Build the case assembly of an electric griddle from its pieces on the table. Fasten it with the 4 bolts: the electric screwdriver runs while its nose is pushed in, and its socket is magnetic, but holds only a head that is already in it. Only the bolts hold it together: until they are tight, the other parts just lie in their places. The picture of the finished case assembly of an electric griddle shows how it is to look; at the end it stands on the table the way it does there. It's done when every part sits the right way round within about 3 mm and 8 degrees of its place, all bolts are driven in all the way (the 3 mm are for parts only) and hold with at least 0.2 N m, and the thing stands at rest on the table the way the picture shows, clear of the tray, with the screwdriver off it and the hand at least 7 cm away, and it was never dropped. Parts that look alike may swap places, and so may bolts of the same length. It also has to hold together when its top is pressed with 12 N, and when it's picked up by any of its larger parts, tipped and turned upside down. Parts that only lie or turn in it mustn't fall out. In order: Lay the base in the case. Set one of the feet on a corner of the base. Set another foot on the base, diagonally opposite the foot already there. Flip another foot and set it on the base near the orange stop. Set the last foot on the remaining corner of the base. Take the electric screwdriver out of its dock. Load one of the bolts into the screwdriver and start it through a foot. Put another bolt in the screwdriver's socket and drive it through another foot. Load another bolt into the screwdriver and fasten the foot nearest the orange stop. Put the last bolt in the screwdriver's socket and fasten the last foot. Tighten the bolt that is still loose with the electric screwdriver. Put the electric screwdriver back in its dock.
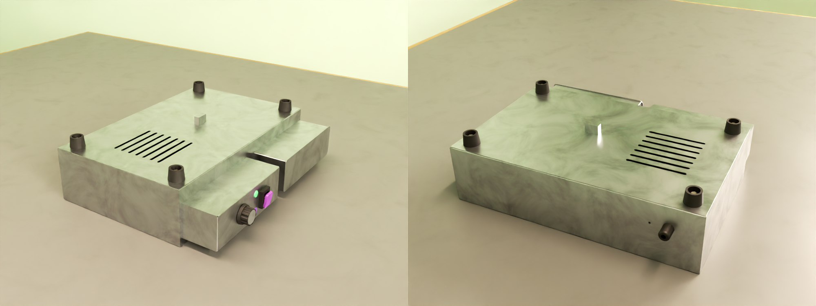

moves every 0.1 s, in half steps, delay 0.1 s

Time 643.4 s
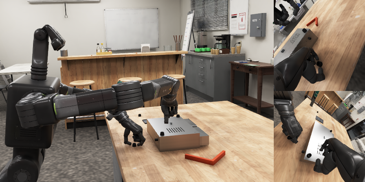C510 R533596583499600500509500600017t517524606i517569607m506543574r490540566l479539559e492545494 L493633602499600500406499533017t517475606i517431607m506456574r490460566l478461560e429582677

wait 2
L498498498
Lt500498500i500502500
Lt501492500i501507500
Lt501493500i501504500
Lt500498499i500502499r500500499l501499499
Lt500498498i500503498m501500497r500500497l501500497
Lt500497498i500504498l501500497
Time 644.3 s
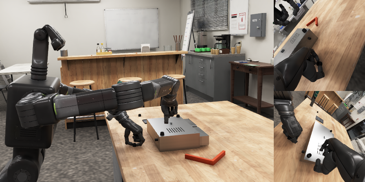C510 R533596583499600500509500600017t517524606i517569607m506543574r490540566l479539559e492545494 L493633602499600500406499533007t517468605i518437606m506456572r490460564l479461558e429582677

Lt501496499i501504499m500500497r500500497l501500497
Lt501496499i501504499m500500497r500500497l501499497
Lm500500497
Lt500496499i500505499m500500497r500499497l500500498
Lm500500497l500500498
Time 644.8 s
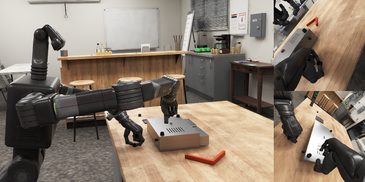C510 R533596583499600500509500600017t517524606i517569607m506543574r490540566l479539559e492545494 L493632602499600500406499533005t518467605i518437607m506456567r490460560l479460554e429582677

Lt500495498m500500497r500499497l500500498
Li501506498m500500497l500499498
Lr500499498
Lm500499498l500499499
Lr500499499l500499499
Lt500494498r500499499
Lr500499499l500499500
